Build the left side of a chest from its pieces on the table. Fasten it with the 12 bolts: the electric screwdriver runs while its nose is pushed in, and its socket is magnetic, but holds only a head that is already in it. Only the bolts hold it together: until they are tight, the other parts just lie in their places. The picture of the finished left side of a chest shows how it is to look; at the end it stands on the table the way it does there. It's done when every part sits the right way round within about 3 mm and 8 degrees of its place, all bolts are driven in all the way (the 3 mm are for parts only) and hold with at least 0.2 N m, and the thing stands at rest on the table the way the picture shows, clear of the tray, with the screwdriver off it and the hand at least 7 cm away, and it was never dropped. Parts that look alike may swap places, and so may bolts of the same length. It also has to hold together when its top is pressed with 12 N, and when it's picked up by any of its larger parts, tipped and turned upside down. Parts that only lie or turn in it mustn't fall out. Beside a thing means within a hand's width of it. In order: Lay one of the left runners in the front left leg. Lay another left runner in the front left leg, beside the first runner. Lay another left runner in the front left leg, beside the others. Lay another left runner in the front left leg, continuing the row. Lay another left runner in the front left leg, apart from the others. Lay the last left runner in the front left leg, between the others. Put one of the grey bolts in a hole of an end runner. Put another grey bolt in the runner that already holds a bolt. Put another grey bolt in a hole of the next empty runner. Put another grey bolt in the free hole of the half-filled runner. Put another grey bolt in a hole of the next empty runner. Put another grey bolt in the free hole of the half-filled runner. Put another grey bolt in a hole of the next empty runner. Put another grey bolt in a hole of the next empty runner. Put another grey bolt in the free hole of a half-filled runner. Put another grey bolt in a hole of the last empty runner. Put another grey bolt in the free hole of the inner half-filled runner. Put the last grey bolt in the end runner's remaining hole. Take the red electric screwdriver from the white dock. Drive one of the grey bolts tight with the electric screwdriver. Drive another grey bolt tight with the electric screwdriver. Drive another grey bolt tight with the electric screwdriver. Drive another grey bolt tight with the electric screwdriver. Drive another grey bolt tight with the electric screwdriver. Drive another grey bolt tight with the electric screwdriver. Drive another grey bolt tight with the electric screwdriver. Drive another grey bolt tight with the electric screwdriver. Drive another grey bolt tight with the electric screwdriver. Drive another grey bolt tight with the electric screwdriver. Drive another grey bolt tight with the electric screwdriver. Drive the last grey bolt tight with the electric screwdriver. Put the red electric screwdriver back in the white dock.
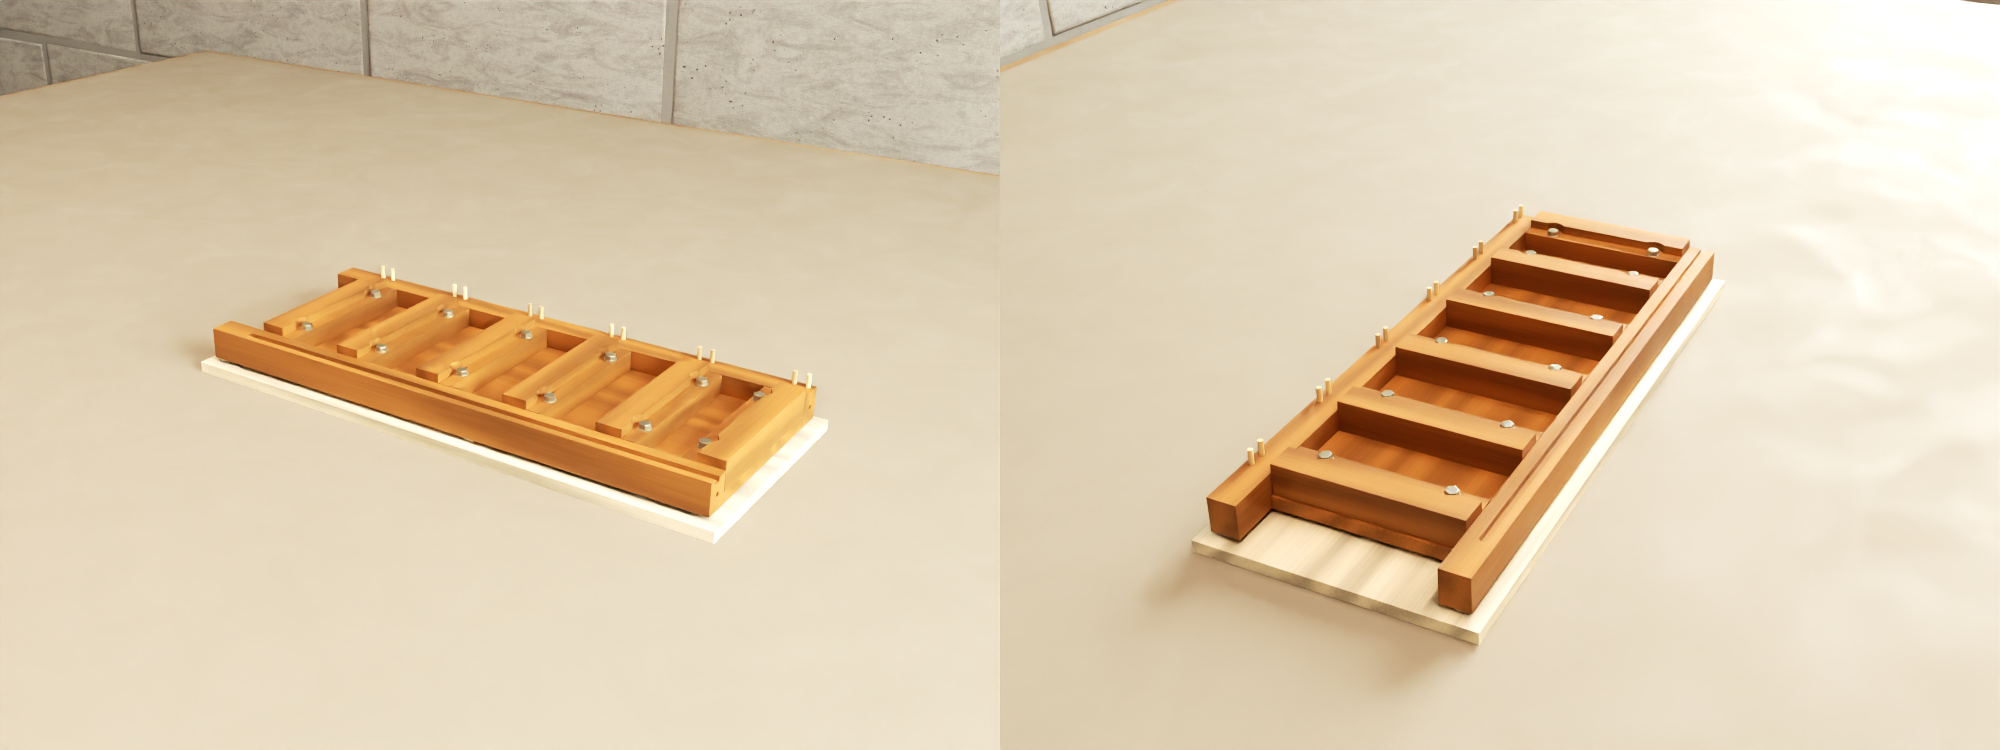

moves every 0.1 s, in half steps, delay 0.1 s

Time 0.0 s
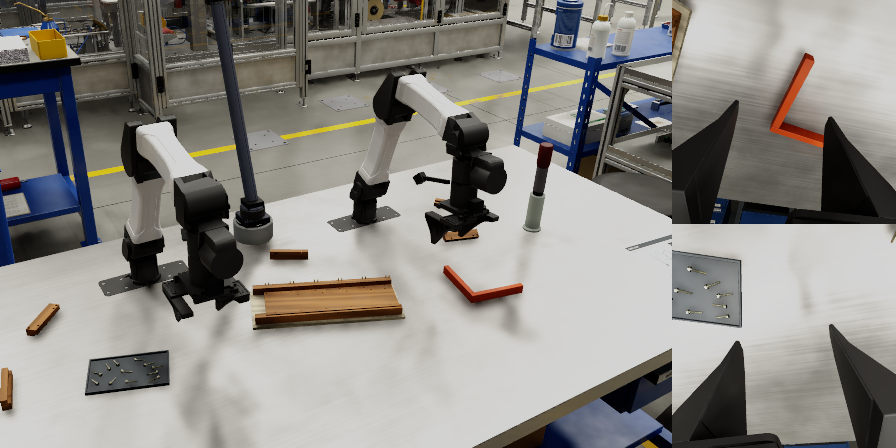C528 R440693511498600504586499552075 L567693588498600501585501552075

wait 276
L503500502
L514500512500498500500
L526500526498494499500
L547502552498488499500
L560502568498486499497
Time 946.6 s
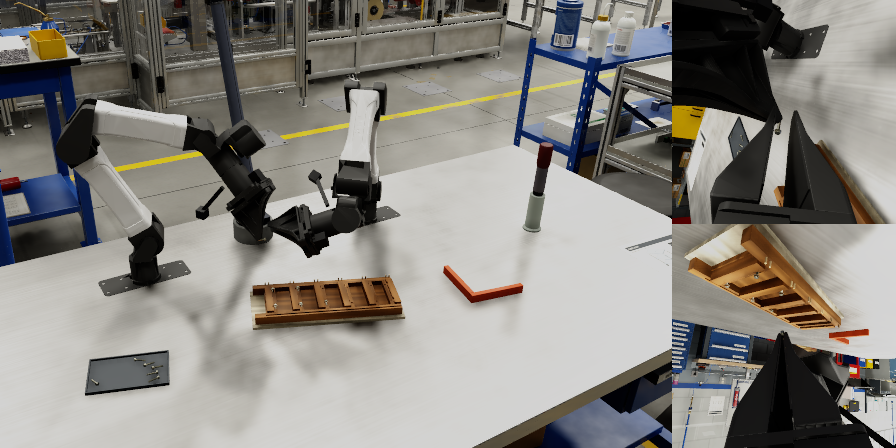C528 R461692576558575468524522595002 L470686579407538501534581548015

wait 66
R515496538517488494500 L509512475491494492500
R507500513505496498500 L503506490497498498500
R503502502500500500500 L502504497498500499500
R503502504
hold
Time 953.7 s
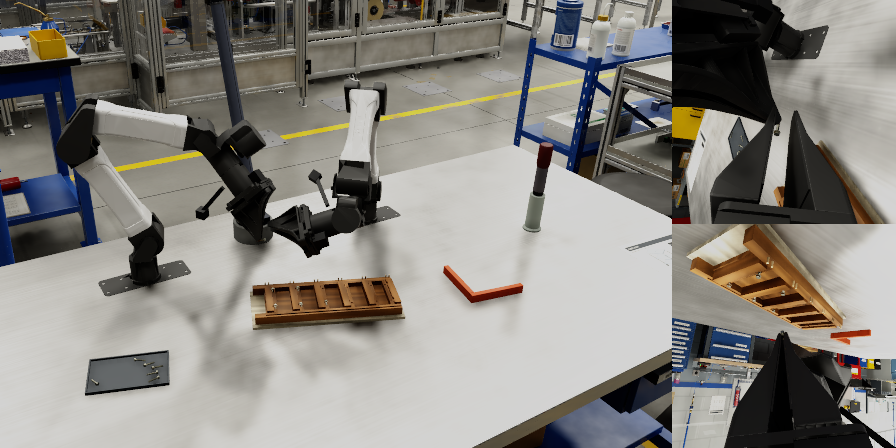C528 R461692574557575466525523594002 L471686580407538502534581548015

L504502493
L507500492498498499500
L513498493
L518494496
L526488499499500502500
L530486501
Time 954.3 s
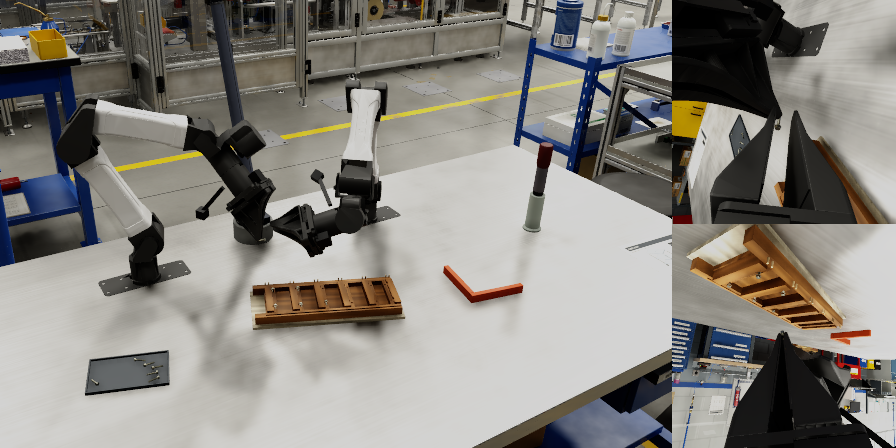C528 R461692575557575466525523594002 L473685579408538501534581548015

L530486501
R504500509 L530490496498498499500
R505500512505496498500 L531494490496496495500
R506498517508494498500 L529496484494494494500
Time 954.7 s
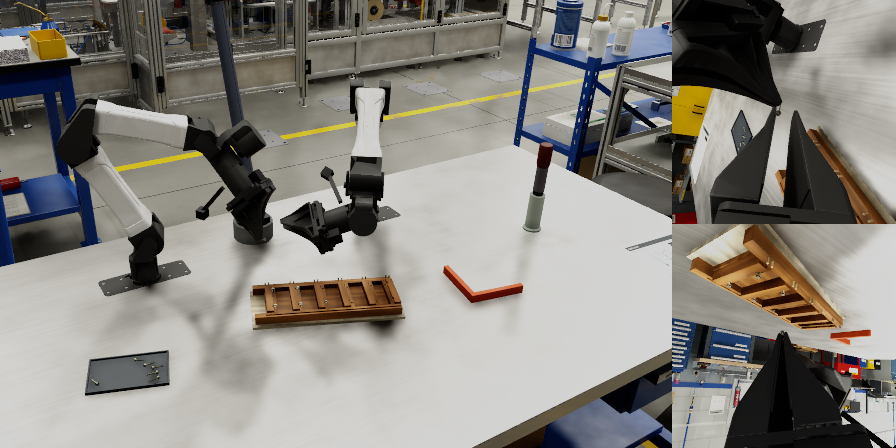C528 R462692575557575467525523594002 L479683579408538500534582547015

R508494523510494494500 L523496483492494493500
R510490526513492493500 L517496487493496496500
R513488530513490493500 L508498491493498496500
R514490528512490495500 L496502495
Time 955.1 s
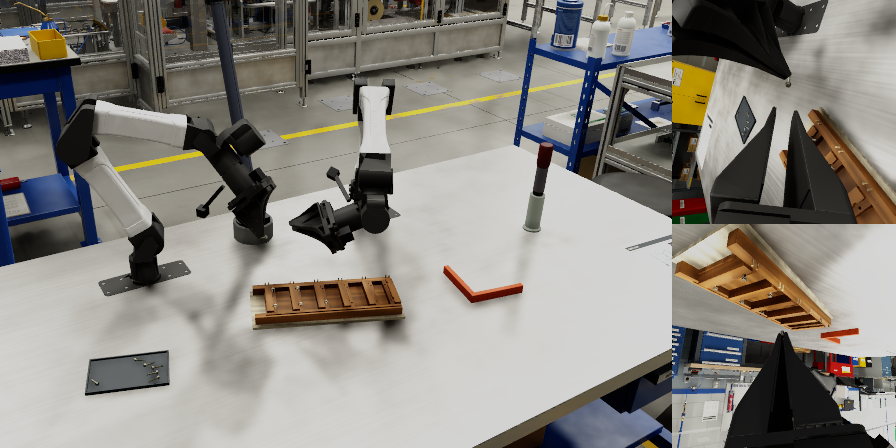C528 R462691579560576474521516596002 L483683576409541495535582545015

R512490520510492494500 L485508498499500497500
R509492512 L475512500
L466516499
R505494503 L464516498
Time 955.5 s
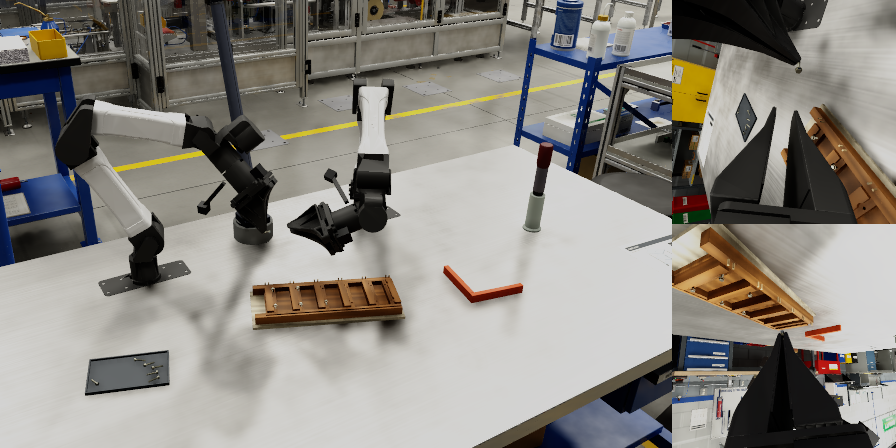C528 R464691582562576481517511598002 L479685576409542495536582545015

L465518496
L472514496
L479510497
L488508498
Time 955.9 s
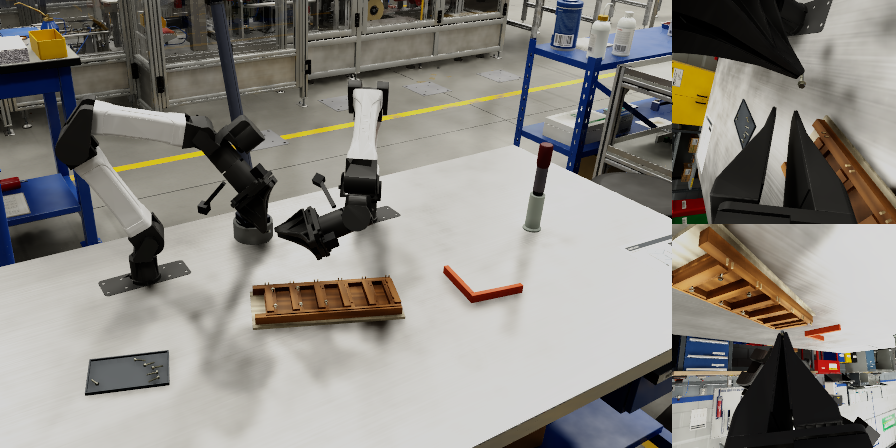C528 R464691582562576481517511598002 L473687575409542495536582544015

hold
hold
L499504502501498498500
hold
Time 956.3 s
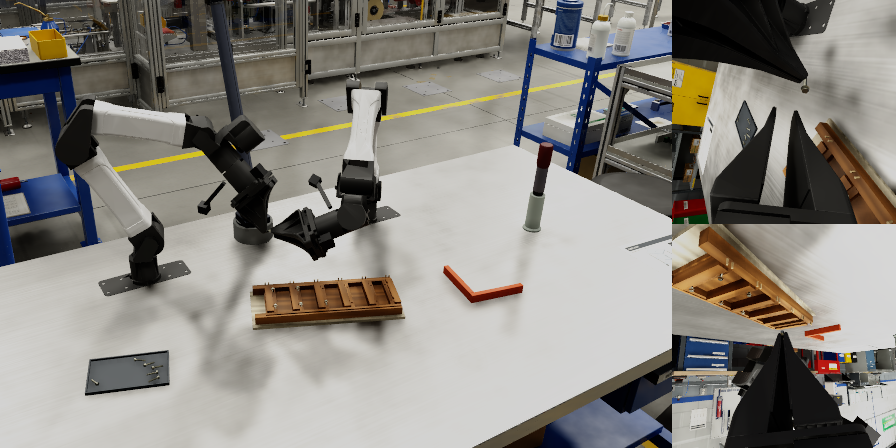C528 R464691582562576481517511598002 L472688575409542494536583544015

L499504502
hold
hold
hold
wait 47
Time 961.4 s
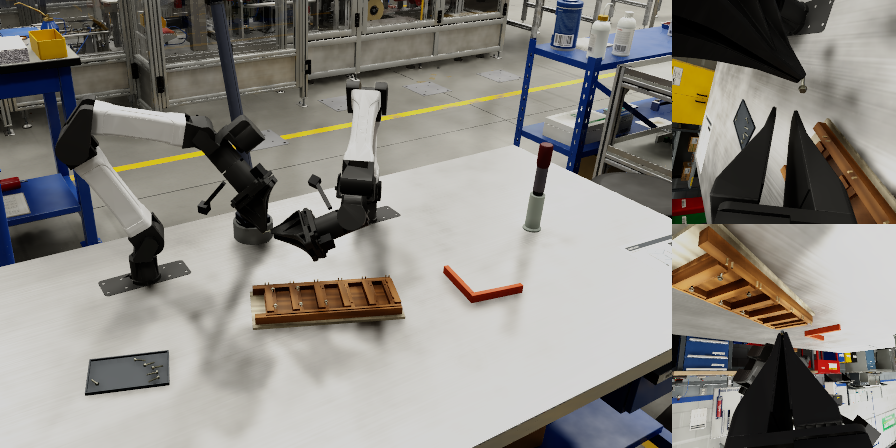C528 R464691582562576481517511598002 L472688575410542494536582545015

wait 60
L500500504
L500500509
L499502518
L501502523498502499500
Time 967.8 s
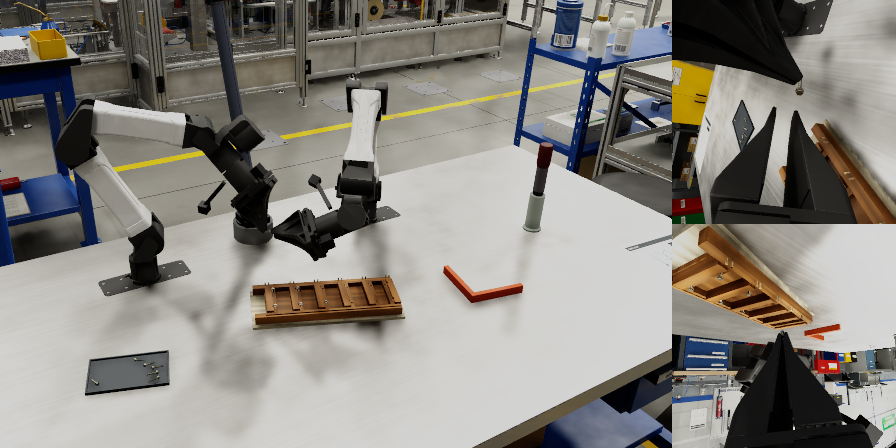C528 R464691582562576481517511598002 L473689576410542494536582545015

L499502527
L497502521498500499500
L494504515
L490506510
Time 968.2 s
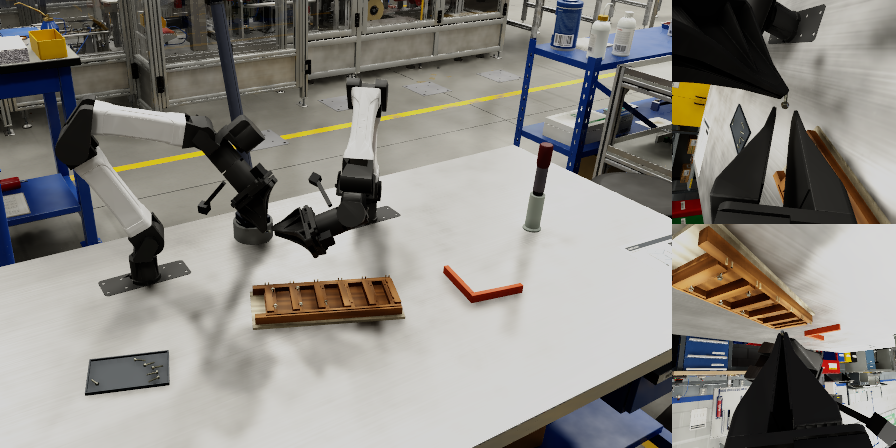C528 R464691582562576481517511598002 L472689580410542494536582544015

L488506505
L489504503
L493500501
hold
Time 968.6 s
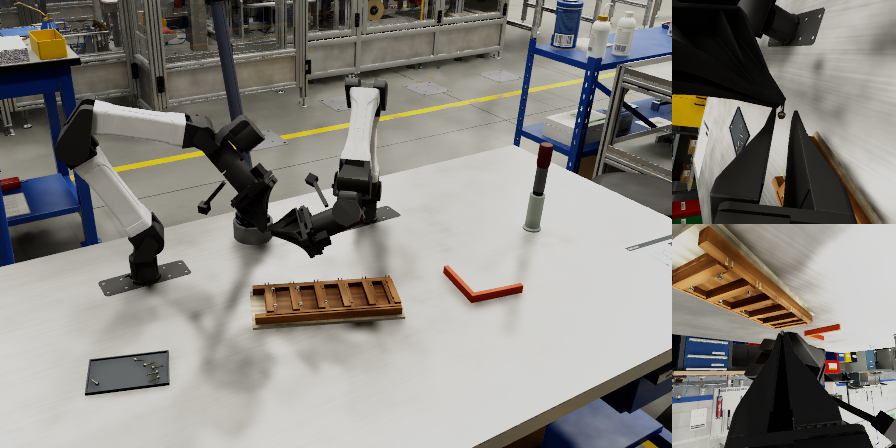C528 R464691582562576481517511598002 L470690581410542495536582544015

hold
L499500502498500499495
L497500501
L497502501
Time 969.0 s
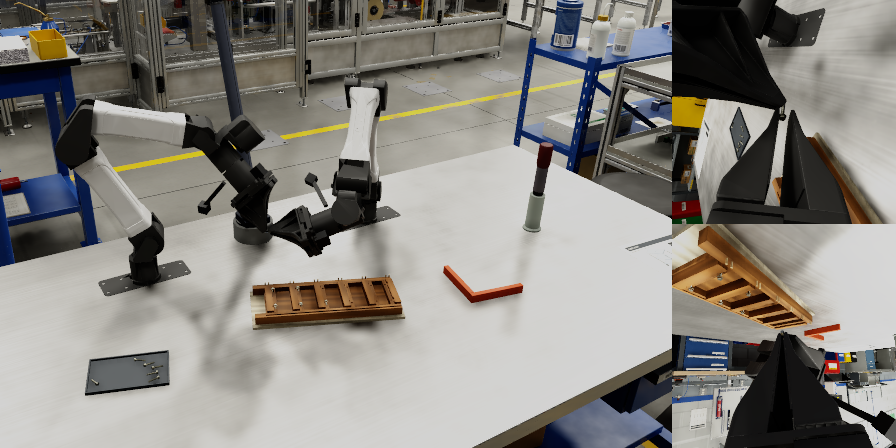C528 R464691582562576481517511598002 L470690581410542494536582544009

hold
hold
L500500500501500498497
hold
L496500503501500498497
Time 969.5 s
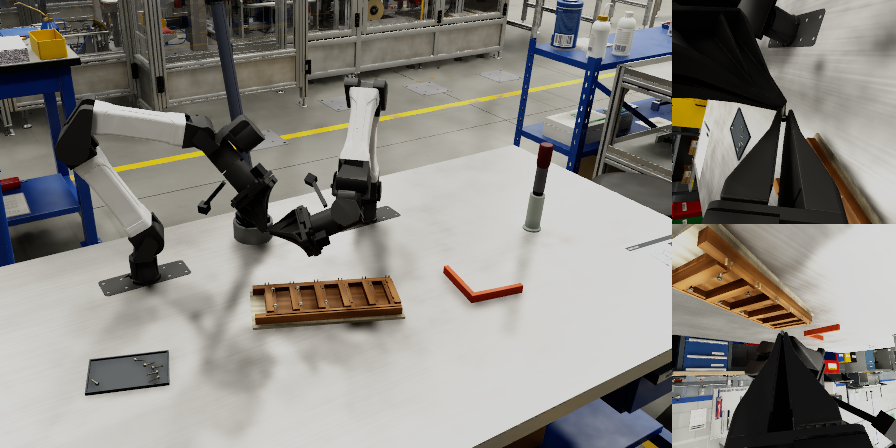C528 R464691582562576481517511598002 L470690581410543494536582544006

hold
L500502500
L500502500498500499504
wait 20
R503496502
R502498501500500500500 L502502501500500500500
R502500501500500500506
hold
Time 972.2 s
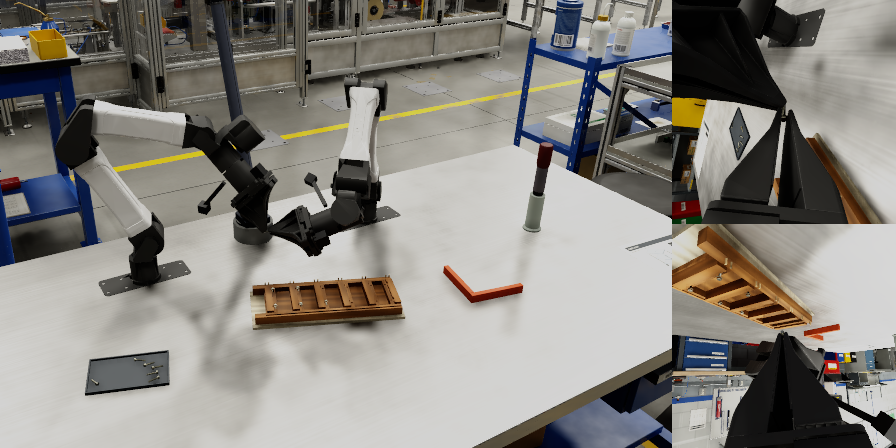C528 R464691583562576481517511598005 L470690581410543494536582544006

R501498503500500500505
R499496502
R495490502
R490480501501502498500 L500502500
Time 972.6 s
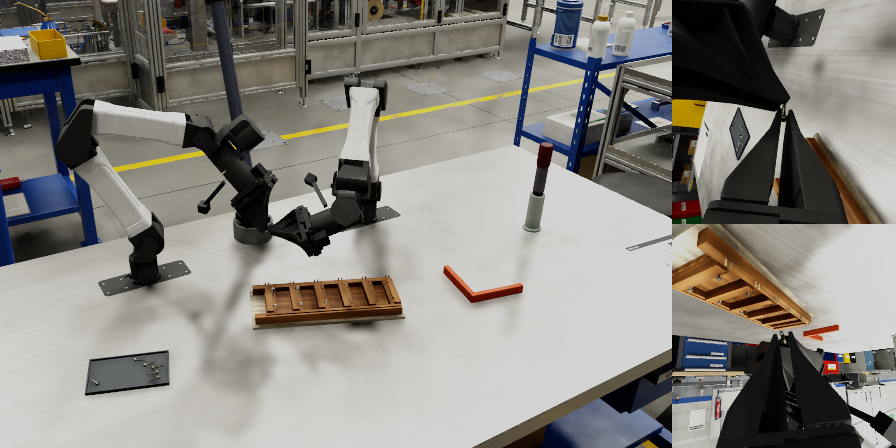C528 R463690583562577481516511598010 L470690581410543494536582544006

R487476490499504502500 L502510497498500492500
R489482471498508508500 L504520489494500483500
R494492446498512512504 L510534478490502469500
R500502419497516517500 L517546470485504453500
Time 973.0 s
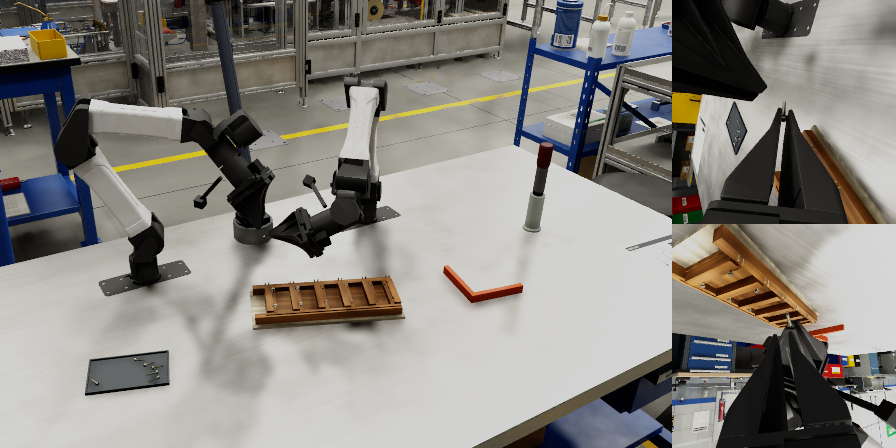C528 R461688578557579478521513597014 L471694579415552492545579541006

R500508402498518520497 L529554468482506442500
R497512395503518520500 L542550471483510437500
R489512393504518518500 L554544473484514434500
R481514395506516517500 L563532474487516433500
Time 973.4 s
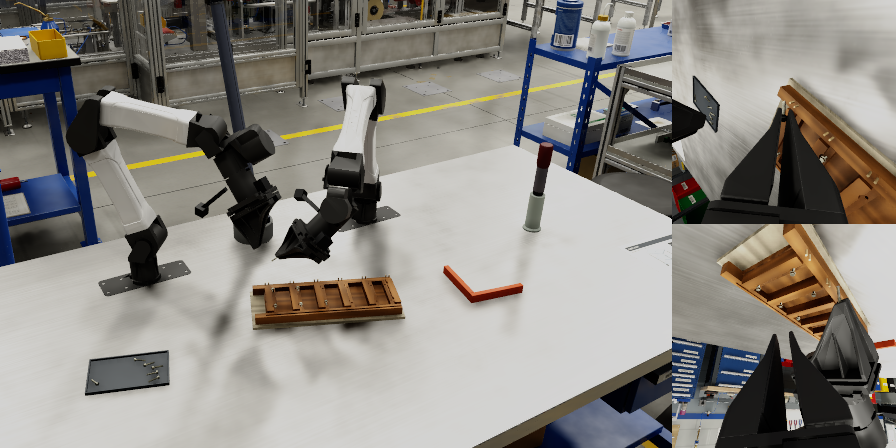C528 R461690557543585471531516594011 L479703572443581487576558529006

R473516397507516516500 L569520479489518434500
R466518398508516514500 L574512482491522435500
R458520403510516510500 L574504487494522437500
R453522409511516509500 L571498487497522441500
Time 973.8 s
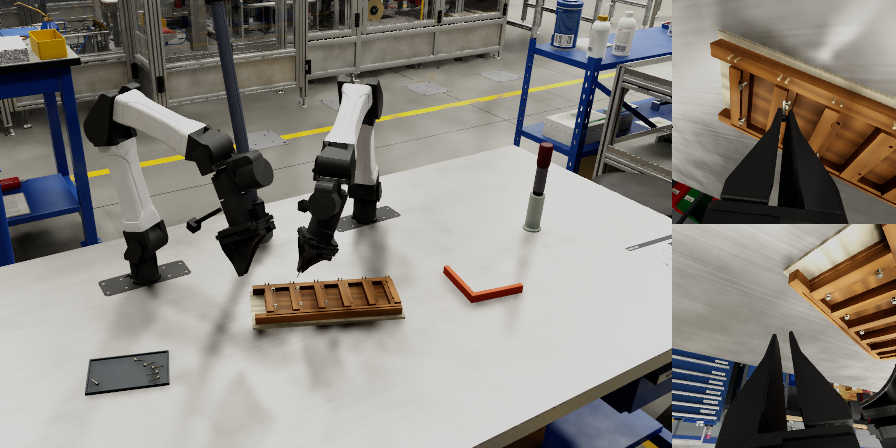C528 R456693539533590471540515591011 L491706568477596485595526516006

R447524411509514508500 L562498491498518451500
R442522415510514506500 L542504494501514466500
R439520417511514504500 L523512499502508480500
R432520421511514501500 L509518500
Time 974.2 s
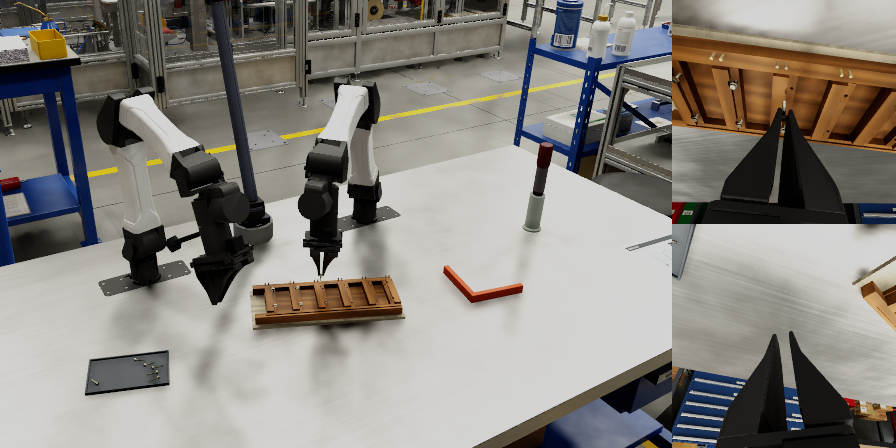C528 R444698520525593475550510586011 L502706566505599484600495505006

R425522426512514500500 L503516502
R417522431510516499500
R416524437510514499500
R412526441509514496500
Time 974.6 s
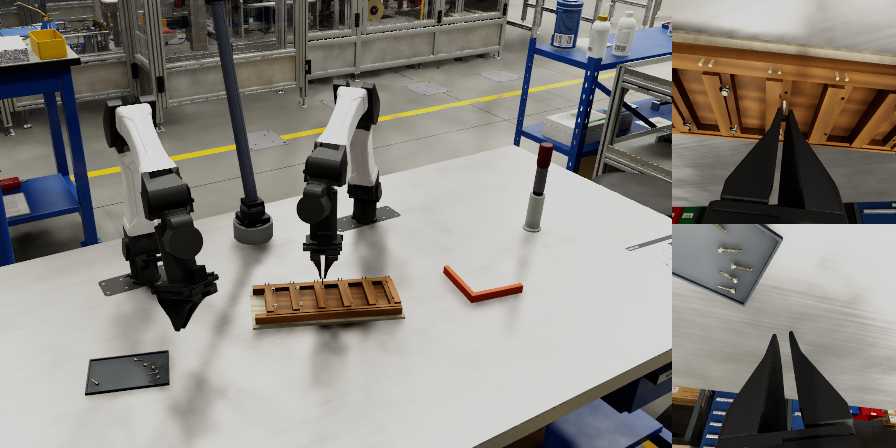C528 R428702506523595478559504581011 L503707566506599484600495505006

R409526446507514495500 L502508501501502498500
R408526455507514495500
R407524461506514494500
R409524467506514494500
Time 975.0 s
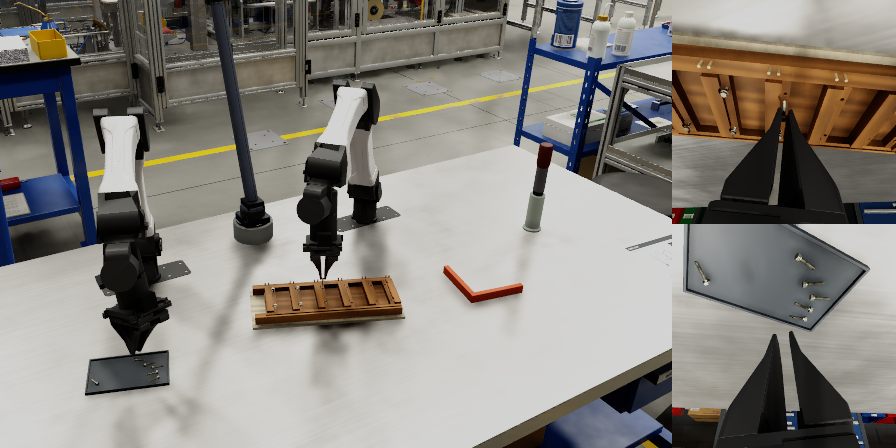C528 R410707496524595481567498574011 L503708566506599484600495504006

R420520475504512493500
R441516483503508495500
R464510491502504497500
hold
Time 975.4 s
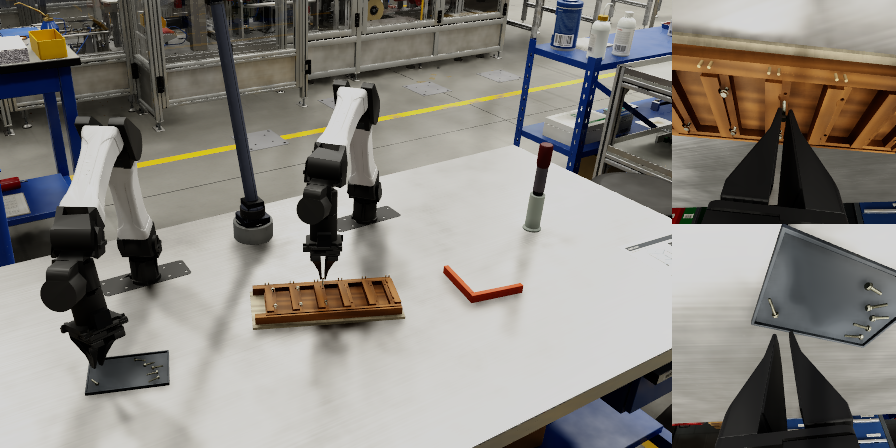C528 R397710493526595481572495570011 L503708566506599484600495504006

R496502500
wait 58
L500504500
hold
hold
hold
hold
hold
hold
R502502501503500499503
R503506499509500505500 L501504498501500498500
R504510497515500513496 L502506497
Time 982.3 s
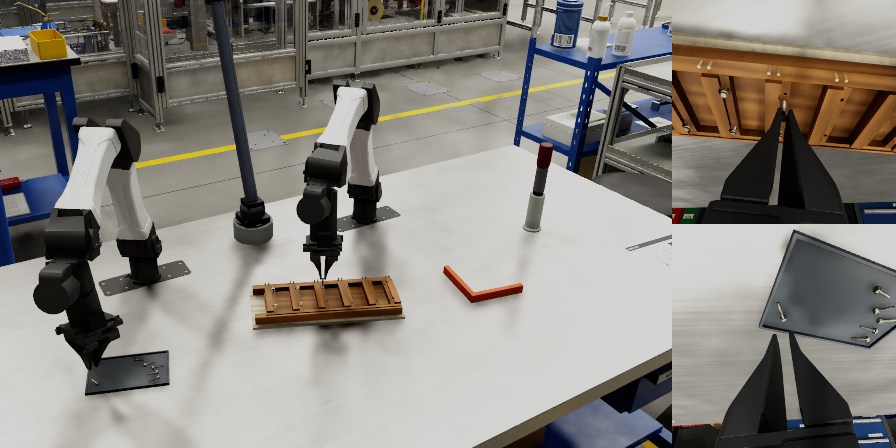C528 R397711493525595482572494569014 L503708566506599484600495504006

R507516495522498522500 L501508494502500497500
R509520496528498527497 L499510493
R507518495527498525500 L502512492
R504514497520500518497 L502512497501500498500
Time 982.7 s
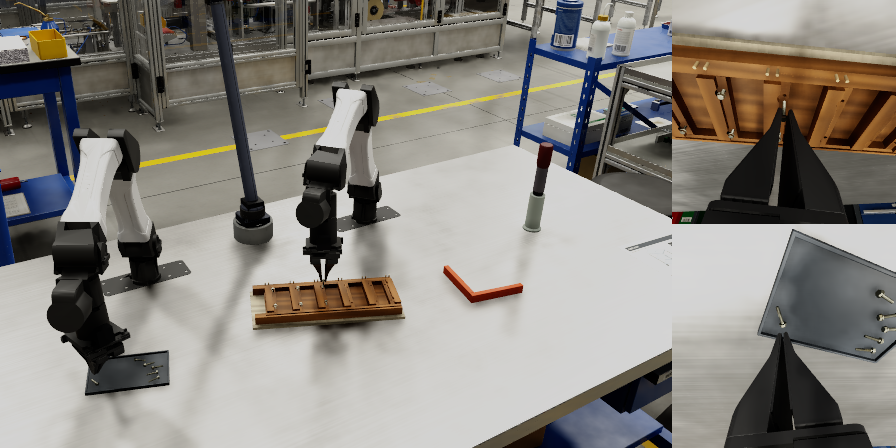C528 R398714492511599497572494569002 L503709565507599485600493505006

R503510499512500511500 L499512502
R501508498 L502510505
R502510497 L502506505499498497500
R501510498 L501504507
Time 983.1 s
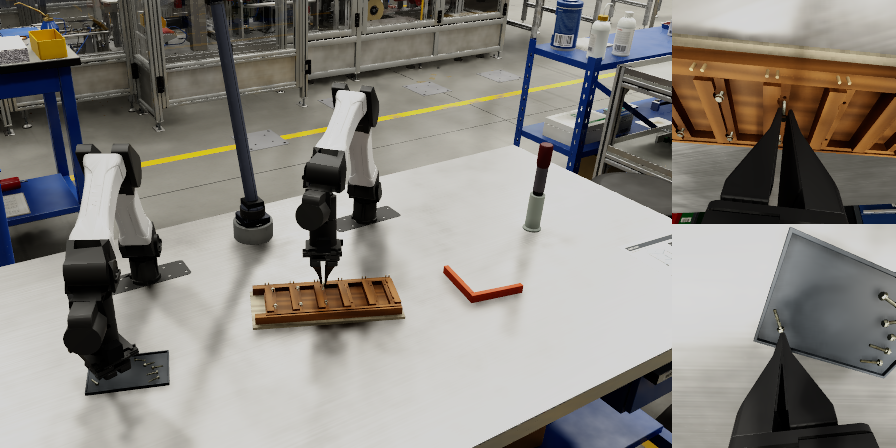C528 R398715492504600504572494569000 L503710565508598484600493505006

R498512499 L499504511501500498500
R500514500 L499504513
R503516502 L499504513
R503512504 L499504513
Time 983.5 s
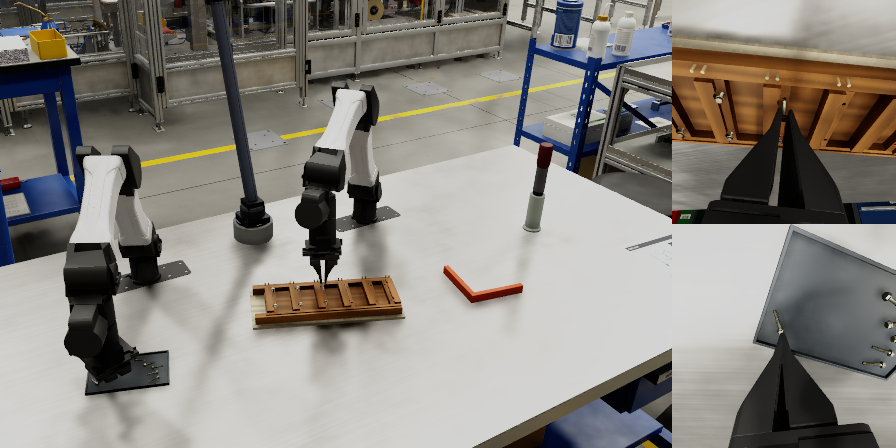C528 R399717491505600504572494569000 L503710566508598483600493505006

R503508502 L499504513
R505508503 L499504513
R507506504499500502500
R506502501 L501502510
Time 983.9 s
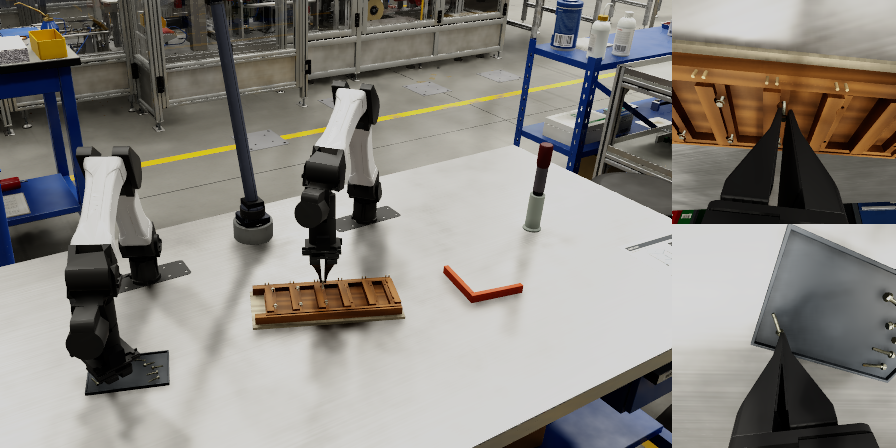C528 R399717491504600504572494569000 L503710566508598483600493505006

R506496501 L503504506504500500500
R505490498 L504504505
R505486496 L503504502505500498500
R503482495 L505506498
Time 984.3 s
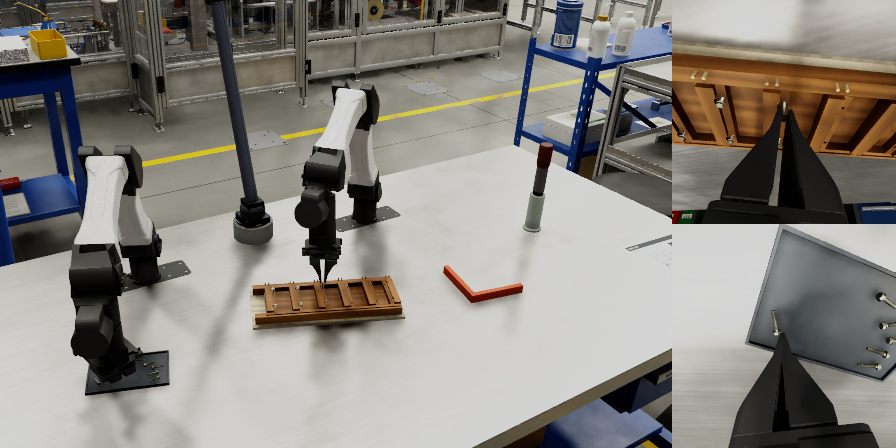C528 R400716492504600504572494569000 L503710566508598484600493505006

R500484496 L504506497504500500500
R499486497 L505504496
L504500493
hold
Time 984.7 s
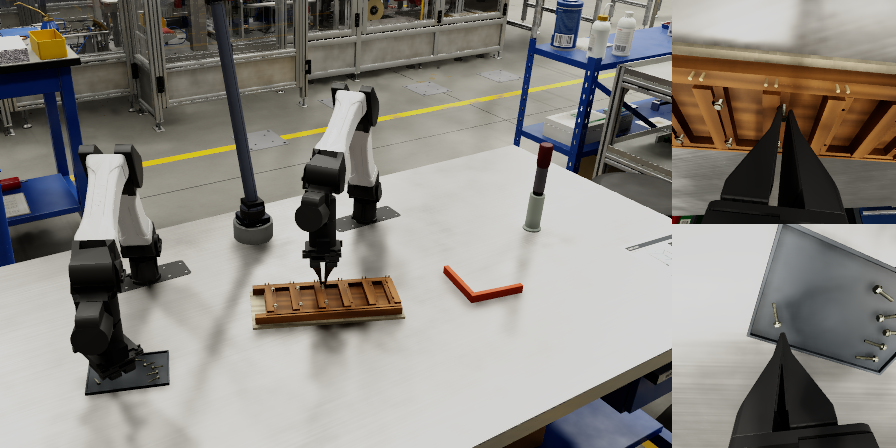C528 R400715491504600504572494569000 L503711566508599486600493505006

L505502491
L505502491
L502502492
L501500494496500500500
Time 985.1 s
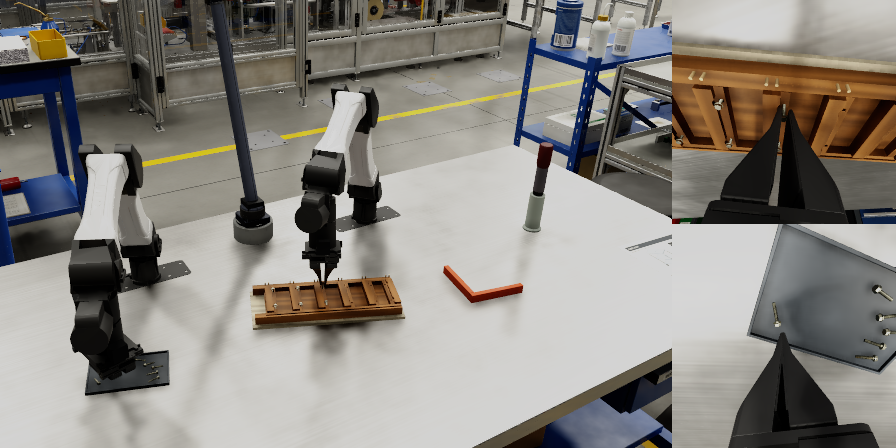C528 R400715491504600504572494569000 L503711566508599487600493505006

L500502496
L501502498
L503500499
hold
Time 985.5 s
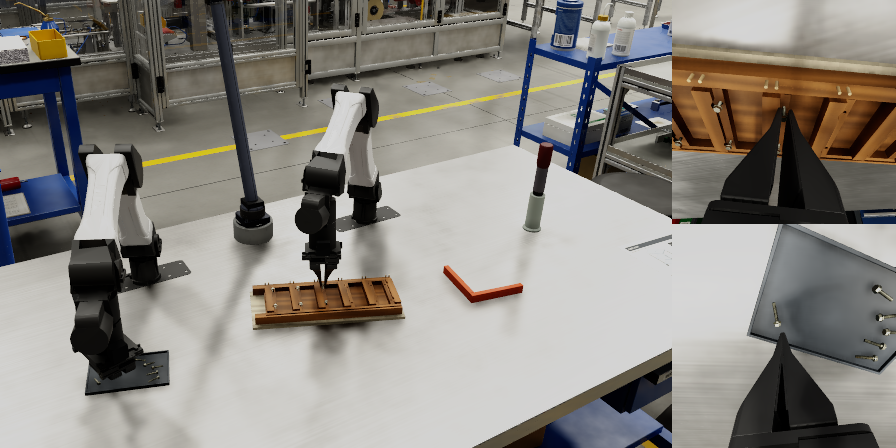C528 R400715491504600504572494569000 L503712566508599486600493504006

L500498500
hold
hold
hold
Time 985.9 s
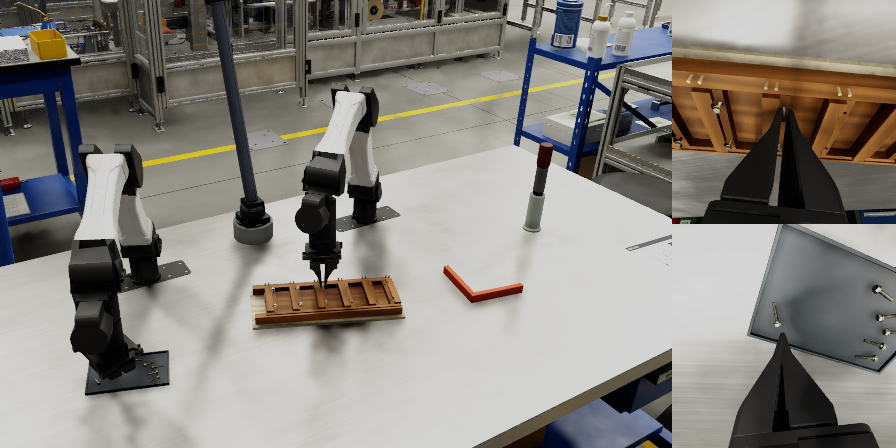C528 R400715491504600504572494569000 L503712566508599486600493504006

hold
hold
hold
hold
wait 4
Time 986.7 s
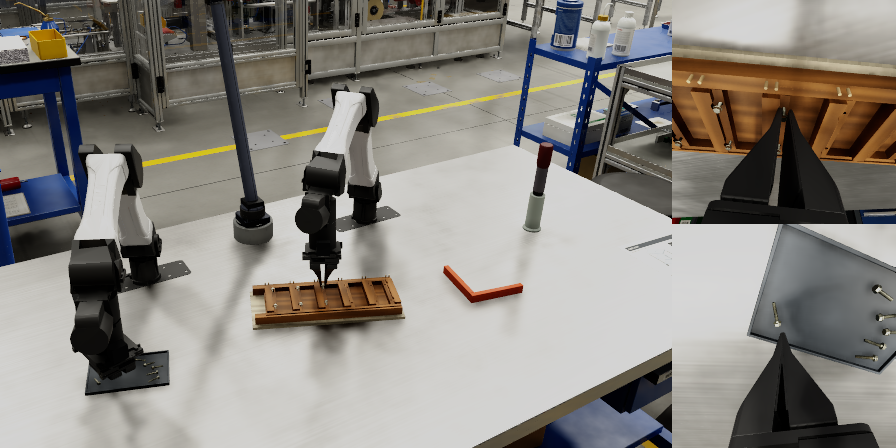C528 R400715491504600504572494569000 L503712566508599486600493504006

hold
hold
hold
hold
hold
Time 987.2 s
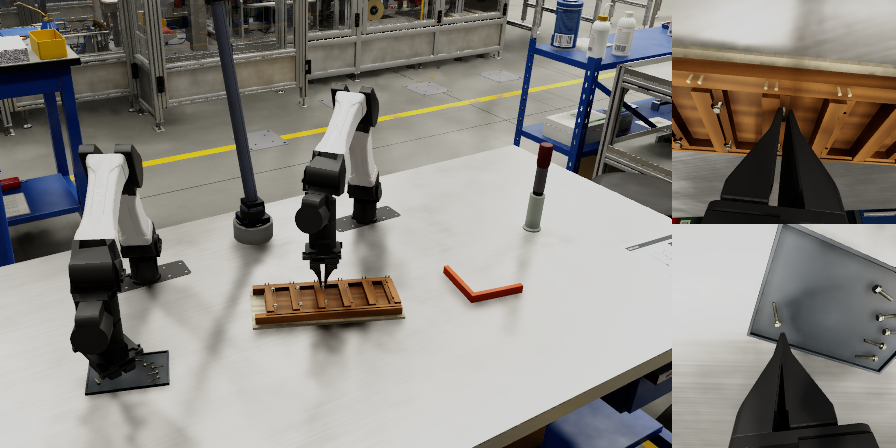C528 R400715491504600504572494569000 L503712566508599486600493504006

hold
hold
hold
hold
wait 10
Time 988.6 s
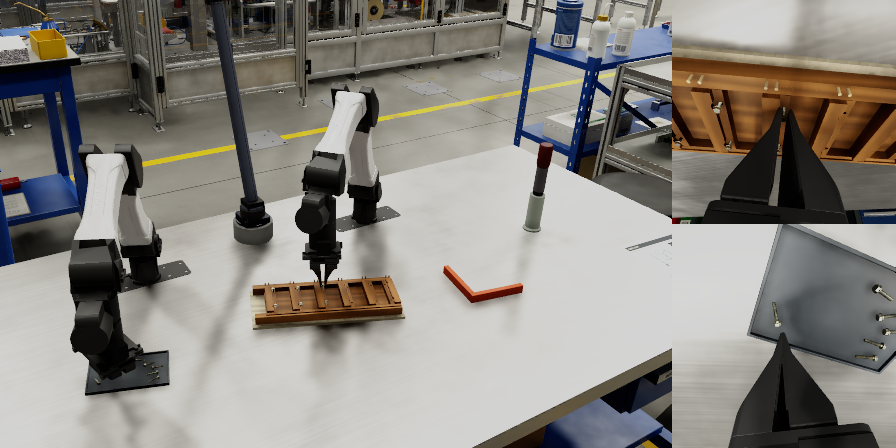C528 R400715491504600504572494569000 L503712566508599486600493504006

hold
hold
hold
hold
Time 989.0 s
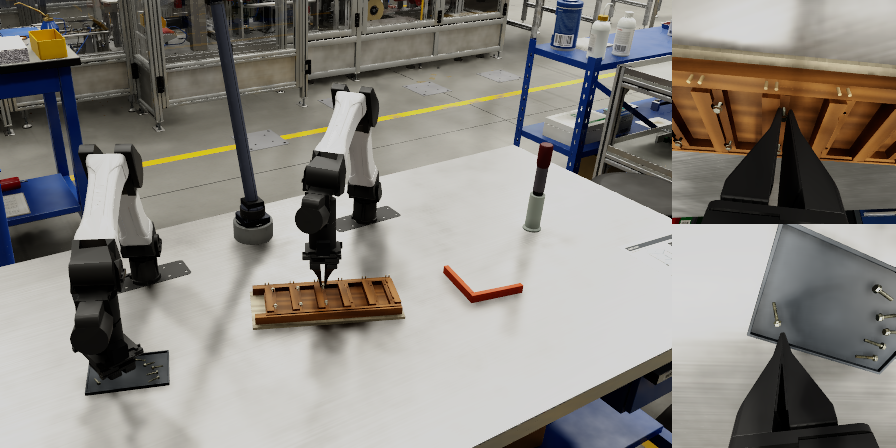C528 R400715491504600504572494569000 L503712566508599486600493504006

hold
hold
hold
hold
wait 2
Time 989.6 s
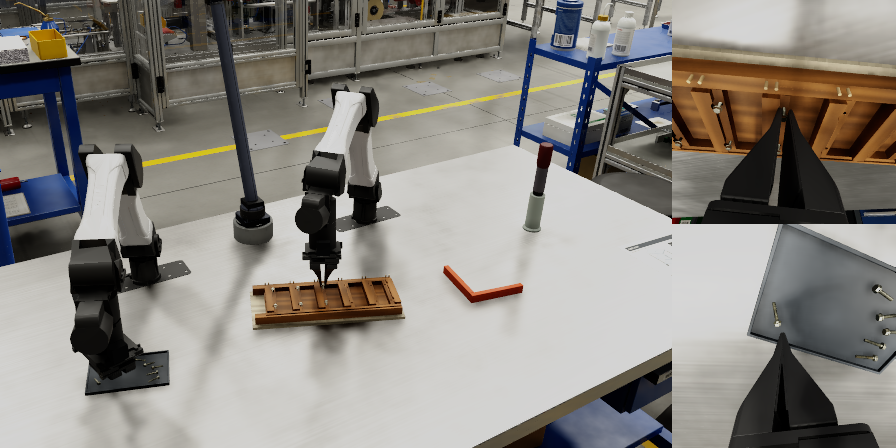C528 R400715491504600504572494569000 L503712566508599486600493504006

hold
hold
hold
hold
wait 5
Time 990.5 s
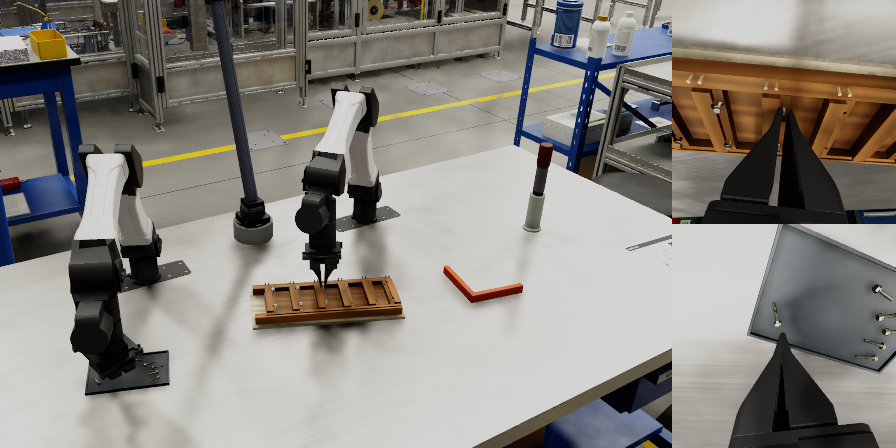C528 R400715491504600504572494569000 L503712566508599486600493504006

hold
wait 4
R500492500497500498514
R496490503488500489508 L501498498
R493486505478498474504 L501500498498500499508
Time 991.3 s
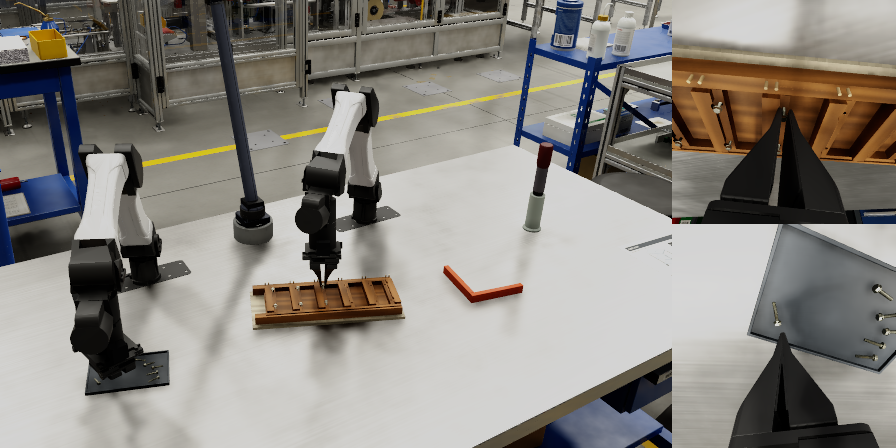C528 R400714491505600502572495569014 L503712566508599486600493504006

R485482506470498467500 L501502498
R484478505467496470500 L501502498498498499514
R493484505477496480500 L498500499497500498504
R498492503489498491500 L497502498497500501495
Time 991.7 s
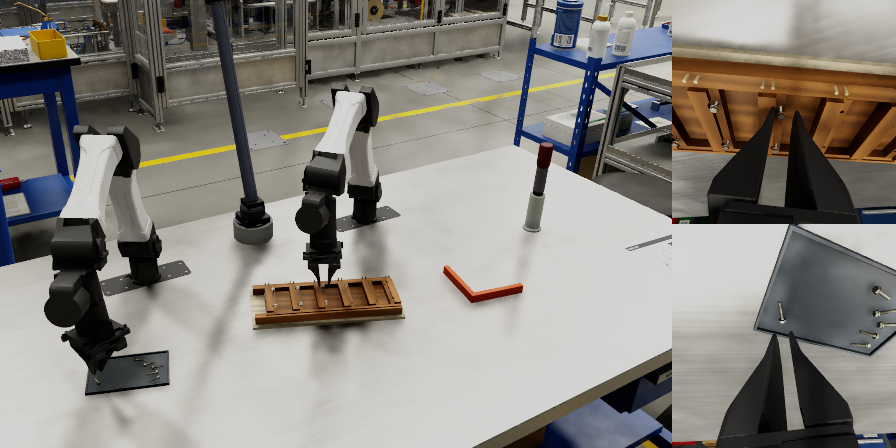C528 R398711492525595483570495572011 L503712566509599485600491505020

R499498502
L498502499
L497496498
L497488498
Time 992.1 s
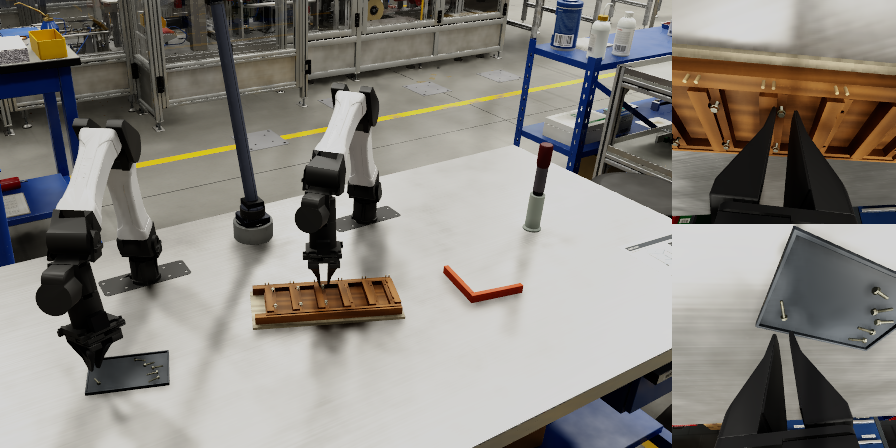C528 R398711492526595481569495572011 L503712566509598485600492505015

L497474496
L497464498
L499464497499498502503
L498468499
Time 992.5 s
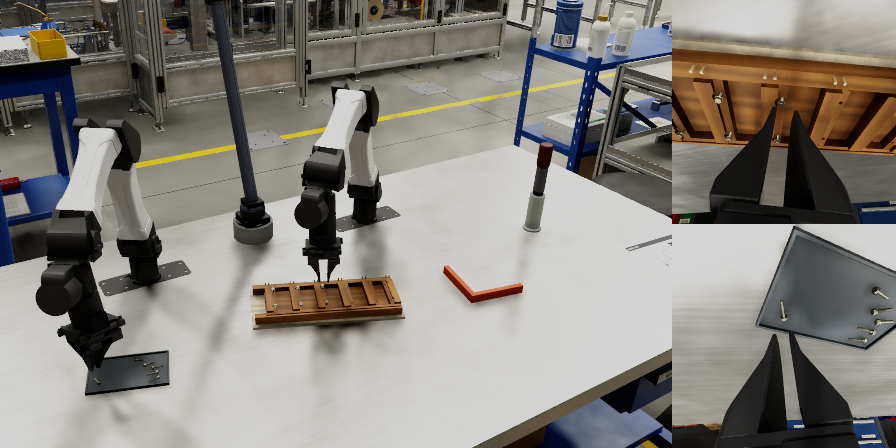C528 R397711492526595481570495572011 L503708566509598485600492505015

L496476500497500501496
L498486499497500501500
L500492500
hold
